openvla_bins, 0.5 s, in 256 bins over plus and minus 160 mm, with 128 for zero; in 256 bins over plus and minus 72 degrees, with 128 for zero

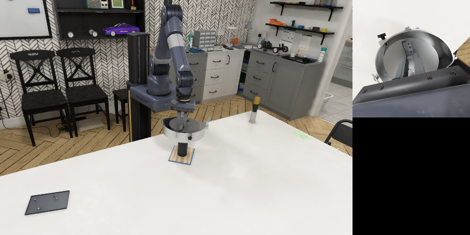R 27 27 1166, -5 88 46, -98 -14 16, 17. Base. Camera 776, 5 -88 -46

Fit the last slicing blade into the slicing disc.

128 132 129 127 128 128 0 128 128 128
